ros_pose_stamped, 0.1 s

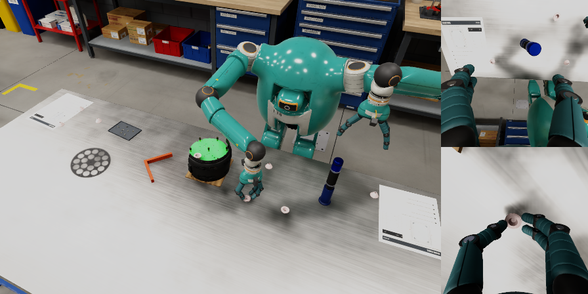R 541 -37 35, 5 -5 -100, -71 70 -7, 24, tips 0 -21 146, 12 20 147, -12 20 147. L 381 301 327, 1 0 -100, 0 -100 0, 126, tips 0 75 145, 12 -74 147, -12 -74 147. Base. Camera 1301 191 1007, -68 -31 -67, -41 91 -1
right_pose: {position: {x: 0.5410, y: -0.0367, z: 0.0350}, orientation: {x: -0.384, y: 0.923, z: -0.031, w: 0.014}}
right_gripper: {position: 0.0235}
right_thumb: {thumb_x: 0.0000, thumb_y: -0.0206, thumb_z: 0.1457}
right_index: {index_x: 0.0115, index_y: 0.0199, index_z: 0.1468}
right_middle: {middle_x: -0.0115, middle_y: 0.0201, middle_z: 0.1470}
left_pose: {position: {x: 0.3806, y: 0.3015, z: 0.3265}, orientation: {x: -1.000, y: 0.001, z: -0.003, w: 0.001}}
left_gripper: {position: 0.1261}
left_thumb: {thumb_x: 0.0000, thumb_y: 0.0751, thumb_z: 0.1454}
left_index: {index_x: 0.0115, index_y: -0.0741, index_z: 0.1465}
left_middle: {middle_x: -0.0115, middle_y: -0.0741, middle_z: 0.1465}
base: {forward: 0.0000, left: 0.0000, turn_left: 0.000}

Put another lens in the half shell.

right_pose: {position: {x: 0.5407, y: -0.0371, z: 0.0332}, orientation: {x: -0.384, y: 0.923, z: -0.033, w: 0.014}}
right_gripper: {position: 0.0230}
right_thumb: {thumb_x: 0.0000, thumb_y: -0.0200, thumb_z: 0.1456}
right_index: {index_x: 0.0115, index_y: 0.0202, index_z: 0.1468}
right_middle: {middle_x: -0.0115, middle_y: 0.0192, middle_z: 0.1470}
base: {forward: 0.0000, left: -0.0002, turn_left: 0.000}
